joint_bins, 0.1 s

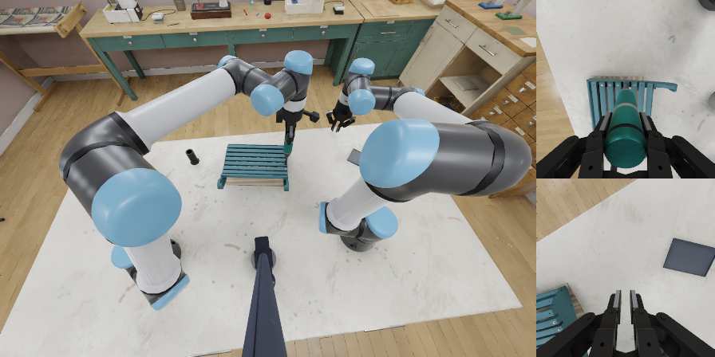R joints -15 -3 115 112 90 13, 518 -400 200, 1 0 -100, -46 -89 -1, 12. L joints 47 22 72 94 90 129, 407 -146 291, 0 0 -100, -99 14 -1, 39. Camera -94 -7 847, 49 -6 -87, -11 -99 0

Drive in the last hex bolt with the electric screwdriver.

128 128 128 128 128 128 37 128 128 128 128 128 128 86
